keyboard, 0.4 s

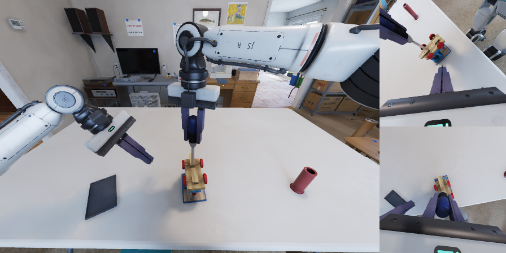R 10 252 325, 0 100 0, 93 0 -36, 30. L -141 322 298, 54 84 7, -41 33 -85, 2. Base. Camera 496, 0 54 84, 100 0 0

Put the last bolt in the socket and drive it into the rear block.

R> d1 f1 x30 L> d85 r2 s2 k15 q21 l12 x2
